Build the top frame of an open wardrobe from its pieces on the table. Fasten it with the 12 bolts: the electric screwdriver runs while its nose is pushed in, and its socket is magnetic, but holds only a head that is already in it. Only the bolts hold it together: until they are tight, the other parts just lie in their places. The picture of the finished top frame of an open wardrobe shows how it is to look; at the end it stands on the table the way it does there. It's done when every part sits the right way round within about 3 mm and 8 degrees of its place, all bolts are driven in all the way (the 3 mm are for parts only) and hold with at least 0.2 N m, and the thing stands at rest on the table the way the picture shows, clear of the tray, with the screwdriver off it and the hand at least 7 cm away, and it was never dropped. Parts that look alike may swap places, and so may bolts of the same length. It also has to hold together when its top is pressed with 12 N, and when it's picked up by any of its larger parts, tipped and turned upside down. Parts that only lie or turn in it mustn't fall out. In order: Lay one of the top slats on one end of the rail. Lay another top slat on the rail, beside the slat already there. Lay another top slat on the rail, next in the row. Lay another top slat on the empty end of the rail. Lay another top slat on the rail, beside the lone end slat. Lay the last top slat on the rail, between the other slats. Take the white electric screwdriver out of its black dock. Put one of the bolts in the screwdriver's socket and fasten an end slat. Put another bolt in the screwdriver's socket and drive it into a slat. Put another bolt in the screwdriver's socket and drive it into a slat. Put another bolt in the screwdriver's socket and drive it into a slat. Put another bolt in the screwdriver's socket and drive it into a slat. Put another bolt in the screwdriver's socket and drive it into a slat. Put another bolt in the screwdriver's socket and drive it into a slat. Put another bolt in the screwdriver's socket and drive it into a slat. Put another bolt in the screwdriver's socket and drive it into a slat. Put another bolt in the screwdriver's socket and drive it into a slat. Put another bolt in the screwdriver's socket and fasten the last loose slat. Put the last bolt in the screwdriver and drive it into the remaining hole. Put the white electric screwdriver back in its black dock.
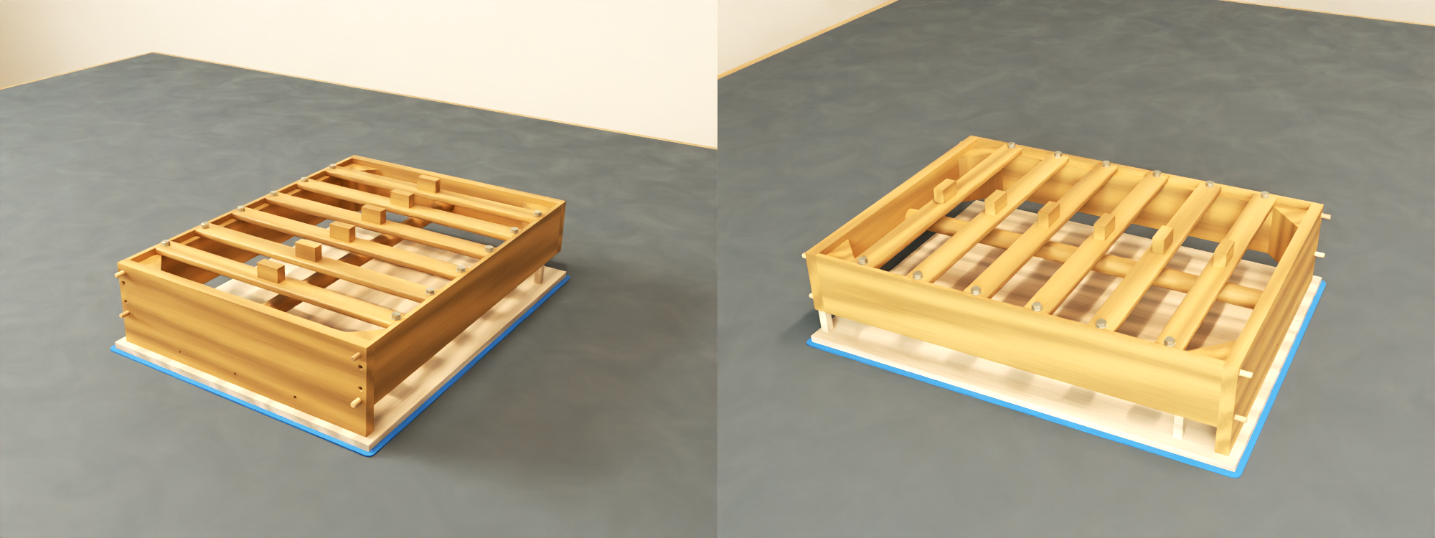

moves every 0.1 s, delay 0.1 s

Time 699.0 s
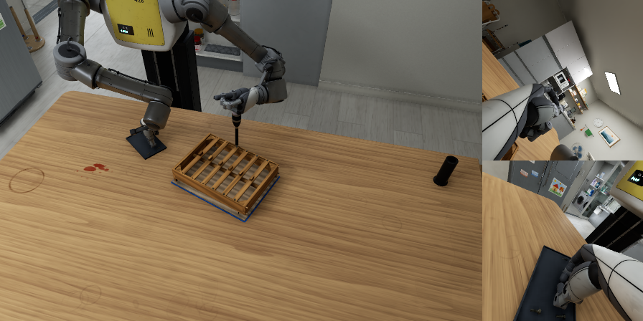C547 R412764522496600498457500590000t518541622i519560623m507547580r489544572e356682538 L478691501402483505503509600000t525418621i525415602m505465563r487467558e530731608

hold
hold
hold
Ri499501501
hold
Ri499501502
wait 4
R500500501t500503501i500497501
Rt501504500i501496500
Rt500502500i500498500
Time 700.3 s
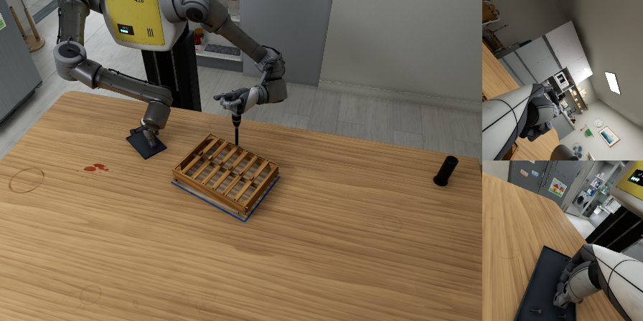C547 R412764522496600498457500590000t518543623i519558624m507547580r489544572e356682538 L478691501402483505503509600000t525418621i525415602m505465563r487467558e530731607

Rt500504498i500496498m500500499r500500499
R499500501t501507497i501494497m500500497r500500497
Ri501494497m500500496r500500497
Rt501506498i501495498m500500496r500500497
Rm500500497r500500497e498517504
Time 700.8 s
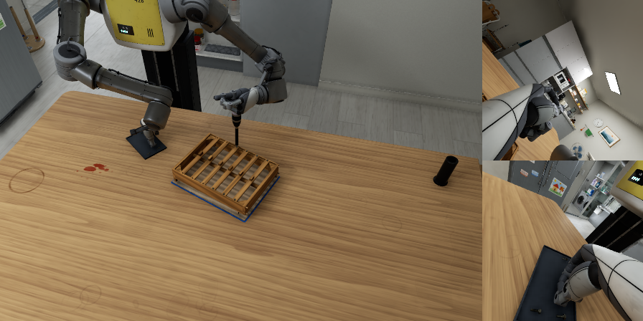C547 R412764522496600498457500590000t519544622i520556623m507547577r489544569e356682538 L478691501402483505503509600000t525418621i525415602m505465563r487467558e530731607

Rm500500497r500500497
Rm500500497r500500497
Rm500500497r500501497
Rm500500497r500501497
Rm500500497r500501497
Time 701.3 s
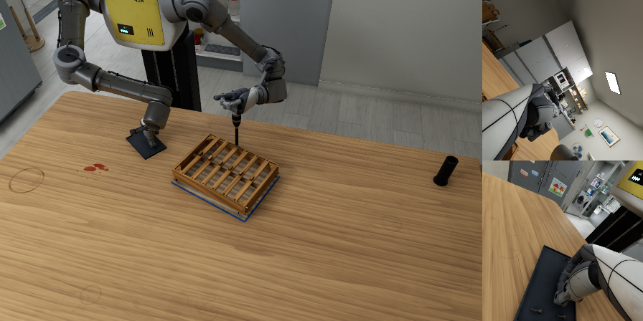C547 R412764522496600498457500590000t519544622i520556623m507547572r489544564e355686538 L478691501402483505503509600000t525418621i525415602m505465563r487467558e530731608

Rm500501497
Rr500501498
Rm500501499
Rm500501499r500501499
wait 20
R499499501 L499497502
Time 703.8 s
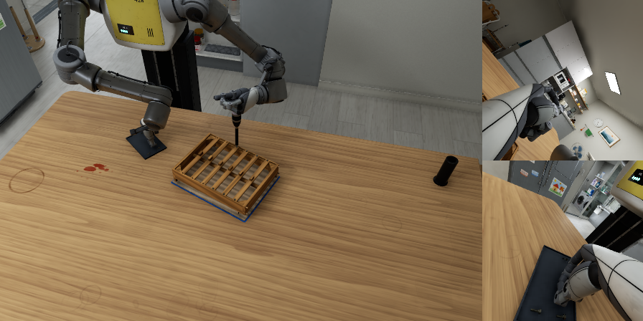C547 R412764522496600498457500590000t519544622i520556623m507549568r489546560e355686538 L478691501402483505503509600000t525418621i525415602m505465563r487467558e530731608

R499491501e503489498 L498491502
R499482501500501500500e502478495 L495483503500501499500
R499478500500509500500t501506497 L484480505500506499500
R499480499500519500500 L472480508500513499500
R498482498500526500500e484492497 L460481509500518500500
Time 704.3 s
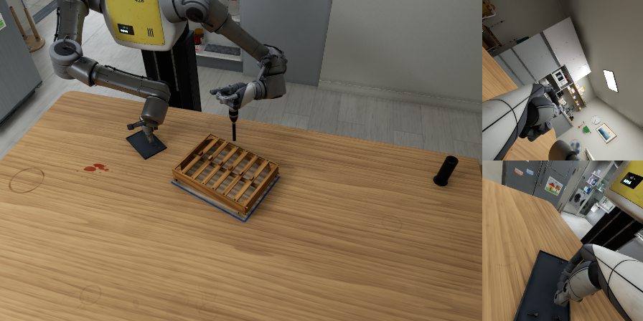C547 R412757522496600498465501594000t519544622i520556623m507549568r489546560e354680537 L475686502402483510509509599000t525418621i525415602m505465563r487467558e532729606

R498484498500528499500 L454482511500520500500
R498483498500529498500 L451482512499521499500
R497483498500529496500e469494498 L450482513499521499500
R497484499499528493500 L449481513499522499500
R497485499497527490500 L450482514500521499500
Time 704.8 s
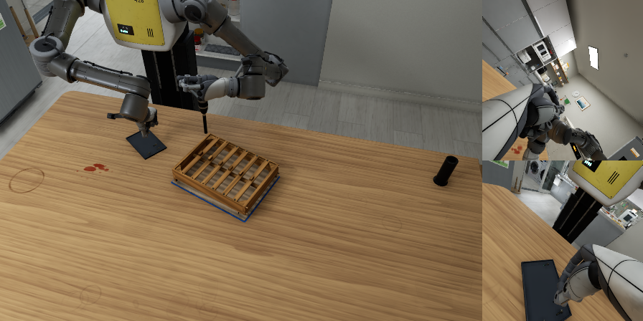C547 R411749520498600499514501599000t519544622i520556623m507549568r489546560e341676536 L451677509412483545544509589000t525418621i525415602m505465563r487467558e531727587

R496484499496527488500e449507508 L450482514500521499500e486492451
R496485500496527487500 L449482514499521499500
R496486501494526487500 L449482513499521499500
R496487501492523487500 L449482513500521500500
R497488501490519487500 L449482514500521500500
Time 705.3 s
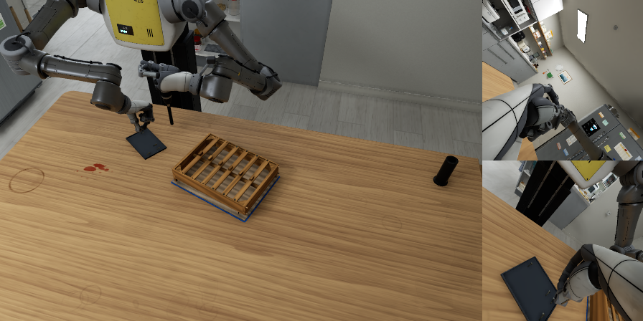C547 R410742519515598487557502582000t519545622i520556623m507549568r489546560e317677539 L426669516435483574574509567000t525418621i525415602m505465563r487467558e523724562

R497490502490516488500e465500514 L449482515499521499500
R498492503490514490500 L452483514499520499500
R499493502491513491500 L458487513499518499500
R499495502492510492500 L471496509499511500500
R499496502493508494500 L483505506499504500500
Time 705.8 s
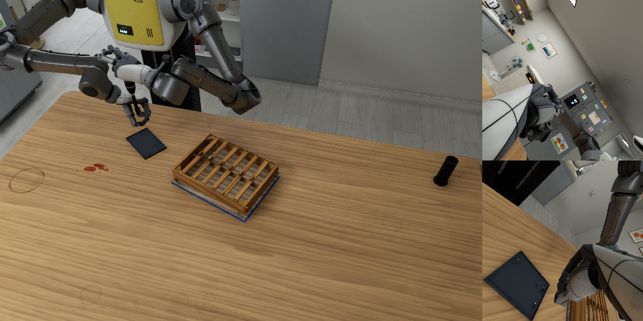C547 R410737518525591466578502563000t519545622i520556623m507549568r489546560e300676546 L404661524466483592593509536000t525418621i525415602m505465563r487467558e502722538

R500496502494507495500 L494507503
R500496502494507495500
R499497501493508494500
R498497501493509494500
R498496501492510494500
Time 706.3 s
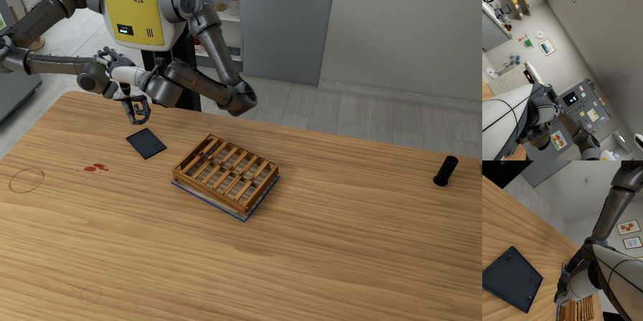C547 R410735518528584453586500552000t519545622i520556623m507549568r489546560e293682551 L402664524467483593593510535000t525418621i525415602m505465563r487467558e498723536

R498496500491510494500
R499497499489512495500
R500498499487513496500
R500498498484515497500
R499498497482517498500
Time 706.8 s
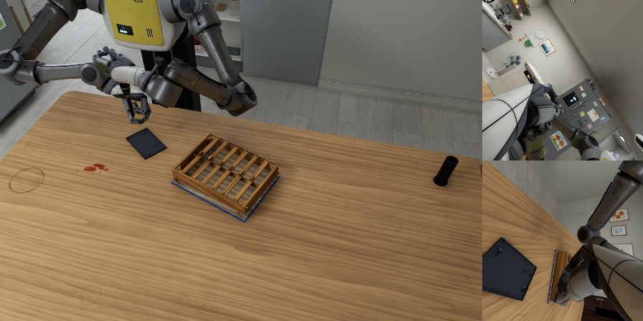C547 R409733516523572434594500533000t519545622i520556623m507549568r489546560e291702560 L402664524466483593593510535000t525418621i525415602m505465563r487467558e498723536

R499499496481518498500
R500500495480519498500 L499499502499501500500
R500500493479520498500
R500500493479521498500
R500500494479521499500
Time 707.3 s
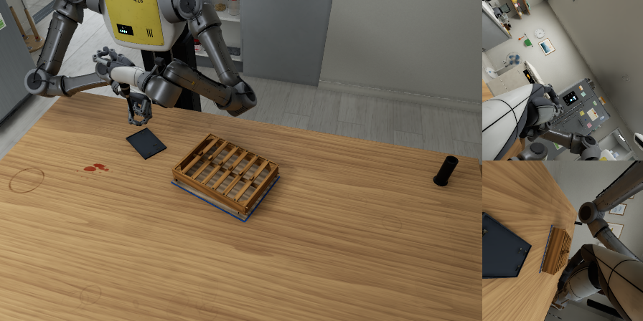C547 R408732511500545411600502500000t519545622i520556623m507549568r489546560e303731574 L402664524467483593593510535000t525418621i525415602m505465563r487467558e498723536

R501498495479521499500
R500493495484516500500
R499487495489510500500
R499482496
R499481499
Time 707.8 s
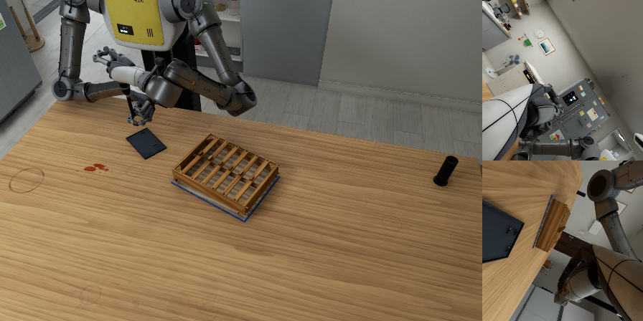C547 R407727508475521406596496474000t519545622i520556623m507549568r489546560e319746586 L402664524467483593593510535000t525418621i525415602m505465563r487467558e498723536

R499485501
hold
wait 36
Rt502505498
hold
Ri501495497 L499498501
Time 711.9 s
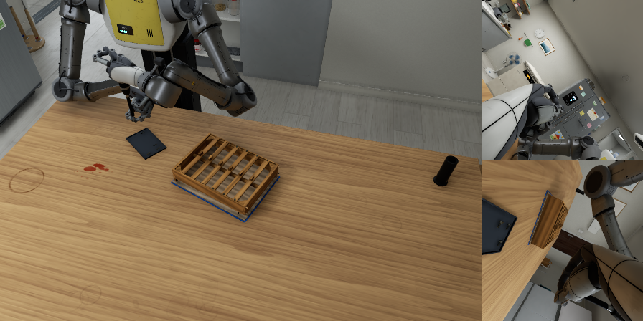C547 R407723508475521406596497473000t519545622i520556623m507549568r489546560e321745584 L402664524467483593593510535000t525418621i525415602m505465563r487467558e498723536

R500499501499501500500t502505498 L499498500499499500500
R500499501499502500500t502505498 L499498500499498500500
Rt502505498 L500498500
Rt502505498
Rt502505498
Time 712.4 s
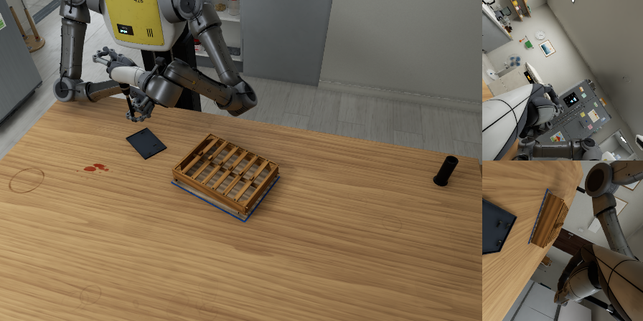C547 R407723508473520406596496472000t519545622i520556623m507549568r489546560e322746584 L402663523466483592593510536000t525418621i525415602m505465563r487467558e498723536

Rt502505498
Rt502505498 L499499502
Rt502505498
Rt502505498
Rt502505498
Rt502505498
Rt502505498
Rt502505498
Rt502505498
Rt502505498
Rt502505498
Rt502505498
Rt502505498
Rt502505498
Rt502505498
Rt502505498
Rt502505498
Rt502505498
Rt502505498
Rt502505498
Rt502505498
Rt502505498
Rt502505498
Rt502505498
Rt502505498
Rt502505498
Rt502505498
Rt502505498
Rt502505498
Rt502505498
Rt502505498
Rt502505498
Rt502505498
Rt502505498
R499498501502500498500t502505498
R500494501505500494500t502505498e502498496
R500491501506500492500t502505498
R500492501504500495500t502505498
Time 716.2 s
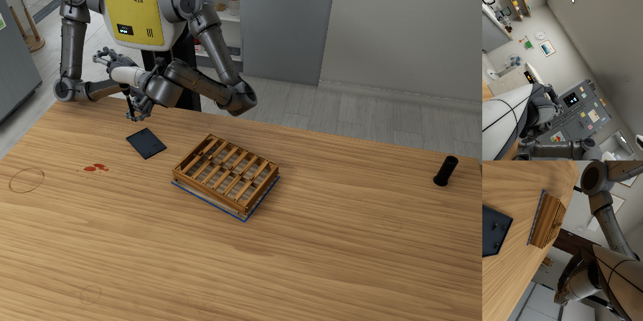C547 R407722508474526407596493472000t519545622i520556623m507549568r489546560e322746584 L402663523466483592593510536000t525418621i525415602m505465563r487467558e498723536

R499494501t502505498
R499496501t502505498
R499497501t503505498
R500497501t503505498
R500497501t503505498
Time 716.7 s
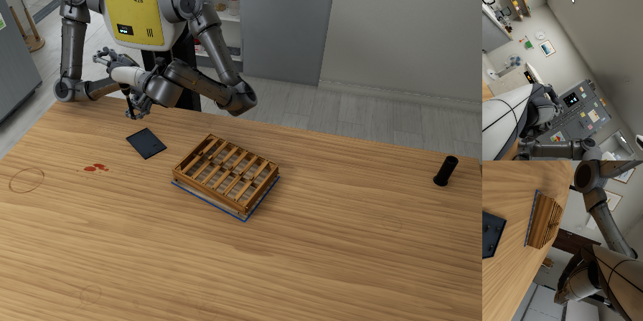C547 R407720507475529407595491472000t519545622i520556623m507549568r489546560e323745583 L402663523466483592593510536000t525418621i525415602m505465563r487467558e498723536

R500496501t503505498
Rt503505498
R499497501t503505498
Rt503505498
R499500501t503505498
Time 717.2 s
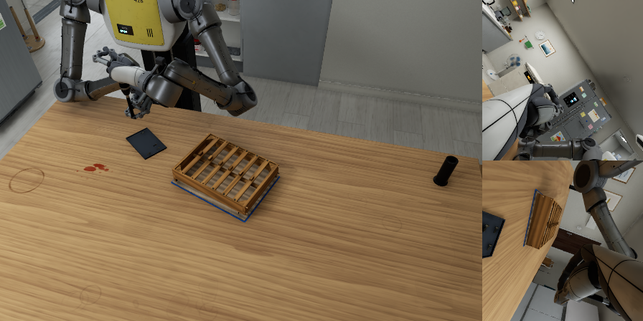C547 R407719507475528407595491471000t519545622i520556623m507549568r489546560e323745582 L402663523466484593593510536000t525418621i525415602m505465563r487467558e498722536

R500502502t503505498
R500503502t503505498
R499503502t503505498
R499504501t503505498
R499506501t503505498
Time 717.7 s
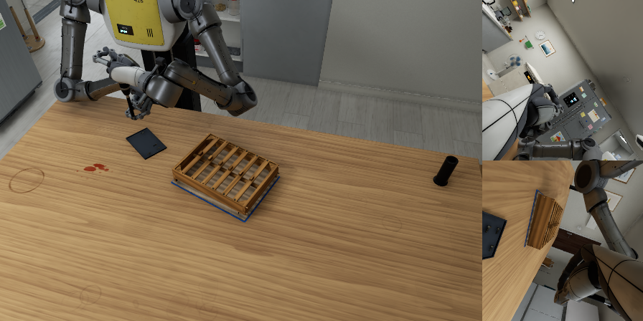C547 R407721507475528407595491471000t519545622i520556623m507549568r489546560e323745583 L402664523466484592593510536000t525418621i525415602m505465563r487467558e498723536

R499508502t503505498
R499508502t503505498
Rt503505498
R499501501t503505498
Rt503505498
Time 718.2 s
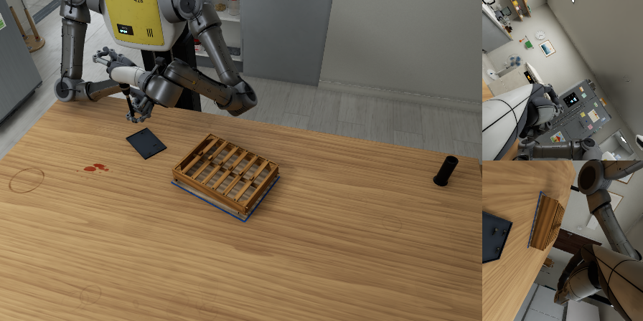C547 R407724508475528407595491471000t519545622i520556623m507549568r489546560e322746585 L402663523466483592593510536000t525418621i525415602m505465563r487467558e498723536

Rt503505498
Rt503505498
Rt503505498
Rt503505498
Rt503505498
Rt503505498
Rt503505498
Rt503505498
Rt503505498
Rt503505498
Rt503505498
Rt503505498
Rt503505498
Rt503505498
Rt503505498
Rt503505498
Rt503505498
Rt503505498
Rt503505498
Rt503505498
Rt503505498
Rt503505498
R499496501t503505498
R500490502t503505498
R500487502500499499500t503505498
R499490502t503505498
R499493502500500500500t503505498
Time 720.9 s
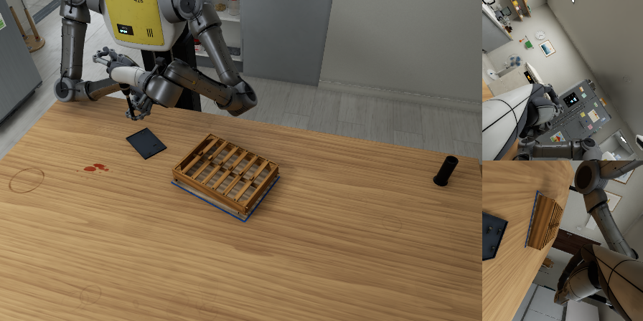C547 R407721508476529407596490472000t519545622i520556623m507549568r489546560e323746584 L402663523466483592593510536000t525418621i525415602m505465563r487467558e498723536

Rt503505498
R500497501t503505498
R500497501t503505498
R499496501t503505498
R499496501t503505498
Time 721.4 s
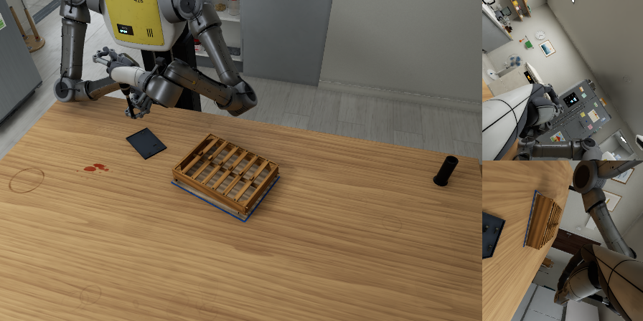C547 R407719508476529407596491472000t519545622i520556623m507549568r489546560e323745583 L402663523466483592593510536000t525418621i525415602m505465563r487467558e498723536

Rt503505498
Rt503505498
R500498501t503505498
R500500501t503505498
R500502501t503505498
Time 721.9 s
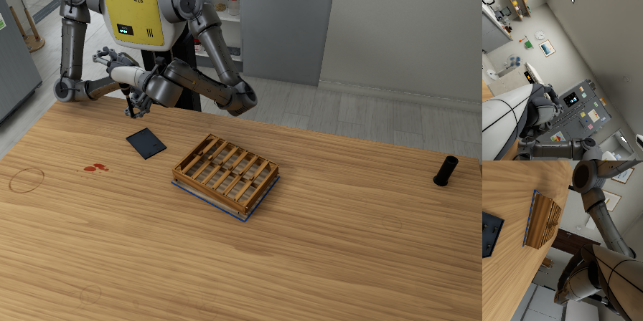C547 R407719507476529407596491472000t519545622i520556623m507549568r489546560e323745582 L402663523466484593593510536000t525418621i525415602m505465563r487467558e498723536

R499503502t503505498
R499504502t503505498
R499505502t503505498
R499506502t503505498
R499508502t503506498
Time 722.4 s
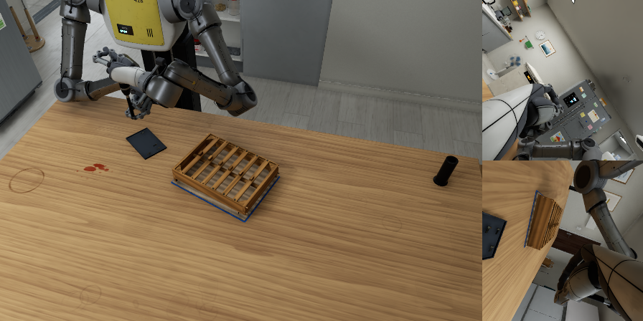C547 R407721508476529407596491472000t519545622i520556623m507549568r489546560e323745583 L402664523466483592593510536000t525418621i525415602m505465563r487467558e498723536

R499507501t503504499
R499504501t500505498i500496498m500500501r500500501
R499501501i501495498
Rt500505498
Rt500505498r500500499
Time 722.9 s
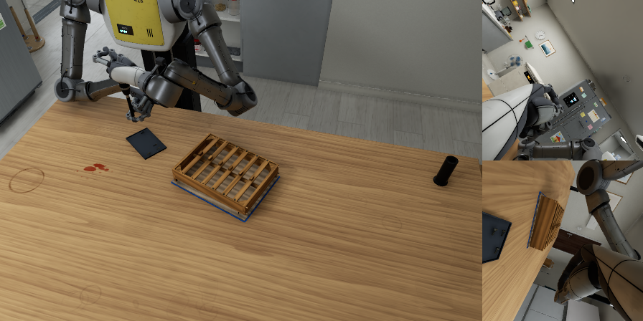C547 R407724508476529407596491472000t519546622i520555623m507549568r489546561e322746585 L402663523466483592593510536000t525418621i525415602m505465563r487467558e498723536

Rt500505498m500500499
Rt500505498i500495498
Rt500505498
Rt500506498
Rt501506498i501496498
Rt501505498m500500501r500500501
Rm500500502r500500502
Rm500499503r500499502
Rr500499502
hold
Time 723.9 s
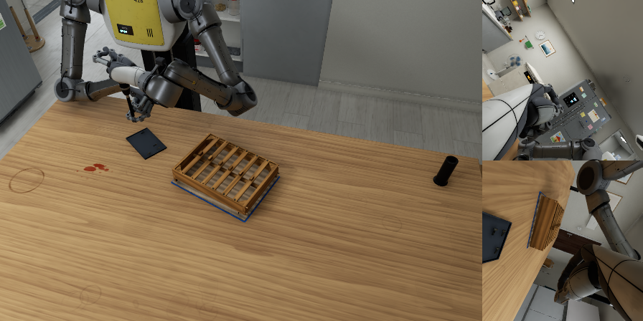C547 R407723508476529407596491472000t519546622i520554623m507548569r489546562e322746585 L402663523466483592593510536000t525418621i525415602m505465563r487467558e498723536

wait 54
R500499502500499500500 L500498501
R500498503502496500500 L502494498
R500496504505492500500t500504499i500497499m500500501 L506490494499498499500
R500491504508486500500t500505498r500500501e473478480 L515496485499494499500
R500487504511481499500 L524505476500491500500
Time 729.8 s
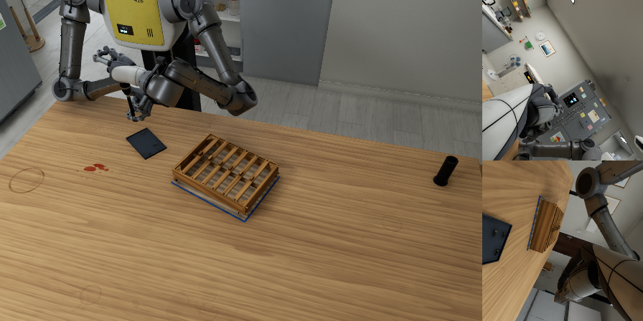C547 R407723508481532407597492477000t519546622i520554623m507547571r489545563e320745584 L403662522465484592592510537000t525418621i525415602m505465563r487467558e499721535

R500484504512479500500t500503499i500498499m500500502r500499502 L531511469500489500500
R501484505513478500500t500499499i500502500r500499505 L533513467499488500500e519499513
R502484507513478500500t499496500i499505501m499500508r500499506 L534513467499488500500
R502486508513478501500t500499500i500502501r500499506 L534513467499489500500
R503490508512479502500t499497500i499503500 L534514467499489500500
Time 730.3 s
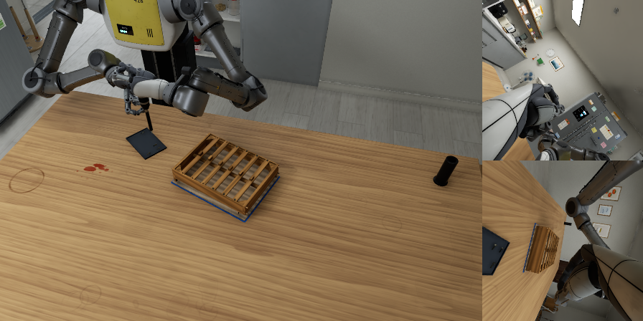C547 R409717511513550414599493511000t519544622i520557624m507547574r489544568e301725570 L418667506448484584583510554000t525418621i525415602m505465563r487467558e508721542

R504494507512480503500m500500502 L535514467499488500500
R505499507511481503500 L534515467499488500500
R505503507510481504500i500501500m500500501 L534514466499489500500
R503506505509482505500 L532515466500489500500
R500507502508484506500 L531514467499488499500
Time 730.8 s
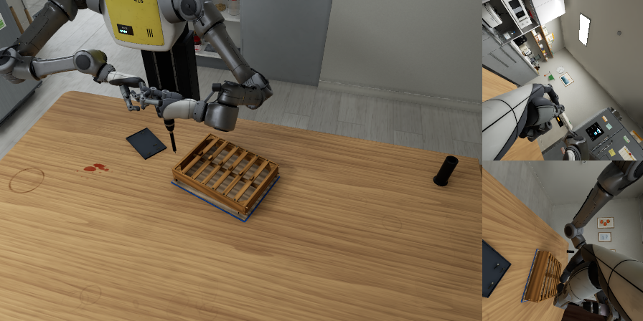C547 R413717515536566434590494543000t518541622i519560624m507547580r489543572e290697558 L435675487431484571570511570000t525418621i525415602m505465563r487467558e513721547

R499507500507486505500 L532514468499488499500e505494499
R499507500507487505500 L531512470499489500500
R499507500506487505500 L525513476499491500500
R499507500506487506500 L517514482499493499500
R500508501506487506500 L508515491500496499500
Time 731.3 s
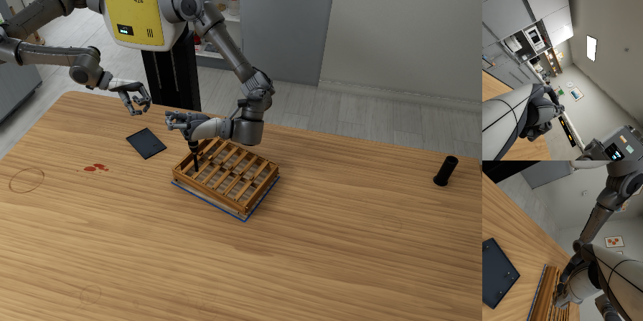C547 R414721515544576452577496563000t518541622i519561624m507547580r489543572e291672550 L451683470419484556555511583000t525418621i525415602m505465563r487467558e515720547

R501510501506486506500 L502514497
R501512501507484507500 L499509501
R501513501507482509500
R502515501506479511500
R503517501505477513500
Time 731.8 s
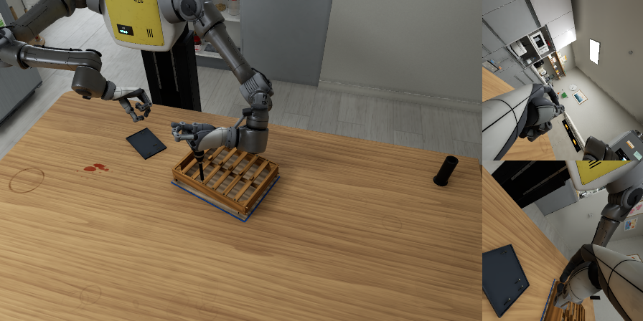C547 R414728515545585472558496581000t518541622i519561624m507547580r489543572e301673545 L453689467417483554552510584000t525418621i525415602m505465563r487467558e514721547

R503519501504476514500
R503519501504476515500e554497484
R503519502503476515500
R503519502502476515500
R502520502499476516500
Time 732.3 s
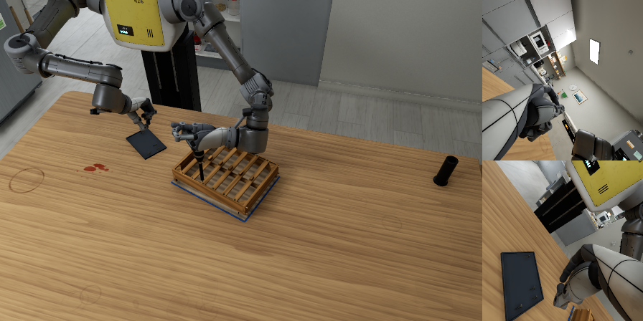C547 R415738516531595496520498598000t518541622i519561624m507547580r489543572e325674537 L453689467417484554553510584000t525418621i525415602m505465563r487467558e514721547

R503519502497475516500e558497497
R503520503496475516500
R504519503495476515500
R503518503495479513500
R501514502496482512500
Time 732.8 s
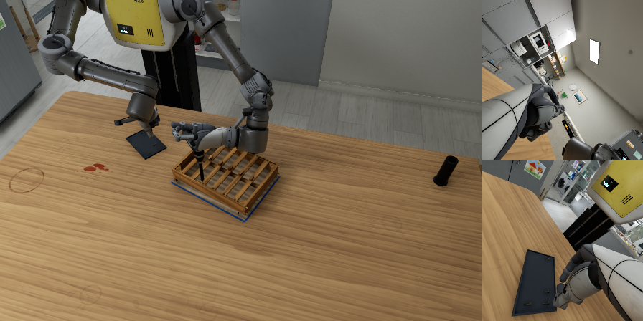C547 R416748517507600501477500597000t518541622i519561624m507547580r489543572e351674536 L453689467417484554553510584000t525418621i525415602m505465563r487467558e514721547

R500508502497489508500
hold
hold
R498500501
hold
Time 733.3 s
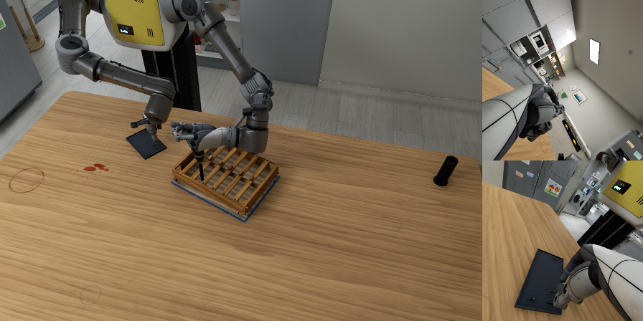C547 R417752518496600498461500592000t518541622i519561624m507547580r489543572e361675537 L453689467417484554553510584000t525418621i525415602m505465563r487467558e514721547

hold
hold
hold
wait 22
L499499501
L499500500
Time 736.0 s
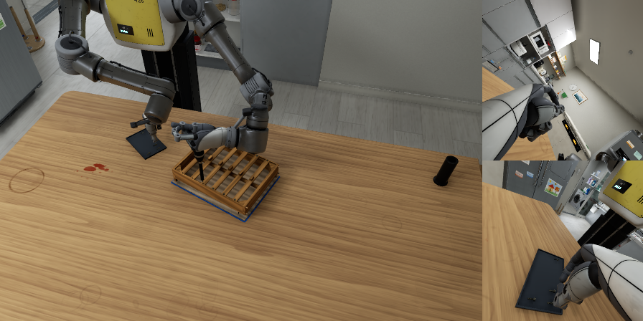C547 R417752518496600498461500592000t518541622i519561624m507547580r489543572e361675537 L453689467417484554553510584000t525418621i525415602m505465563r487467558e514721547

L499500500
L500500501
L500500501
hold
L499500501
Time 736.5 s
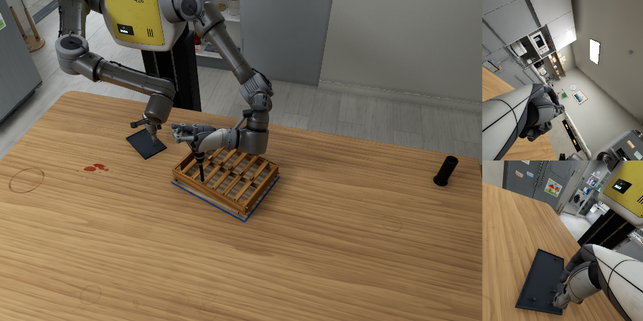C547 R417752518496600498461500592000t518541622i519561624m507547580r489543572e361675537 L453690466417484554552511584000t525418621i525415602m505465563r487467558e513721547

hold
L499500502
L499500502
hold
hold
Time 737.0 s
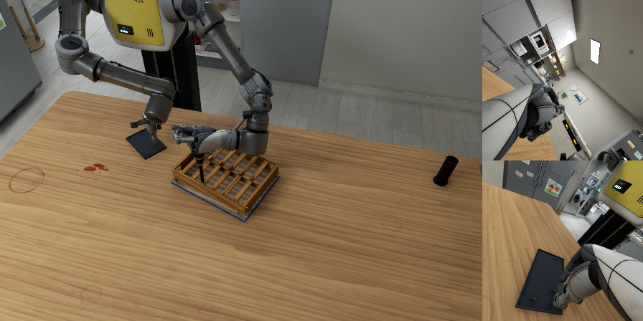C547 R417752518496600498461500592000t518541622i519561624m507547580r489543572e361675537 L453691466417484554552510584000t525418621i525415602m505465563r487467558e513721547

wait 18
L498499502
L497499503
L497499503
hold
hold
hold
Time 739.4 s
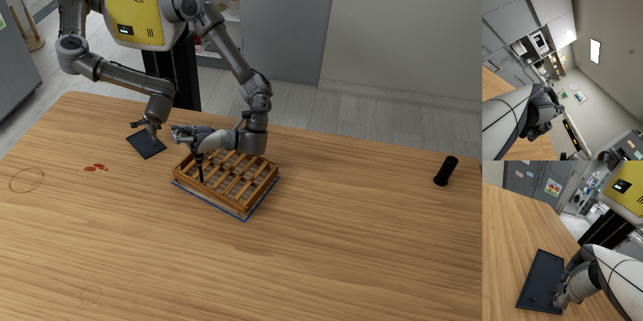C547 R417752518496600498461500592000t518541622i519561624m507547580r489543572e361675537 L453691467417484554553510584000t525418621i525415602m505465563r487467558e513722547

hold
hold
L500498501
hold
L500499501
hold
